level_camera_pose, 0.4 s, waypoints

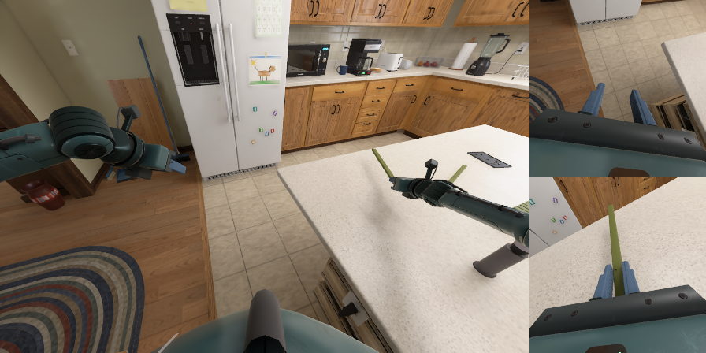R 533 462 550, 12 47 87, 99 0 -14, 17. L -247 277 377, 11 77 63, 98 0 -17, 45. Base. Head 0 39. Camera 536, 0 63 78, 100 0 0
R633615388512547587599500486017 L438569344511577563598500483045 B500500500 E500500

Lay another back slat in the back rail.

R618602379506546589600500493008
